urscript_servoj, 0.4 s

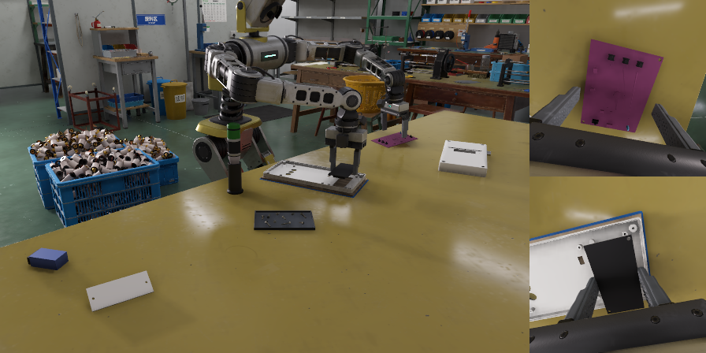R joints 80 41 -90 81 -97 82 -53, 515 -230 54, 1 0 -100, 100 7 1, 58. L joints 87 49 -102 86 -98 76 -85, 507 309 48, 6 11 -99, -84 55 1, 108. Torso joints 349. Base. Camera 955 -1370 490, -50 79 -36, 85 53 0
servoj([1.4022, 0.7132, -1.5762, 1.4175, -1.6844, 1.4348, -0.9269]) # right
rq_move(120) # right
servoj([1.5212, 0.8636, -1.7880, 1.4950, -1.7111, 1.3279, -1.4844]) # left
rq_move(4) # left
set_torso([0.349])
set_base([0.000, 0.000, 0.0000])

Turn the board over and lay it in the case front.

servoj([1.3827, 0.6895, -1.5860, 1.3803, -1.6805, 1.4380, -0.9304]) # right
rq_move(143) # right
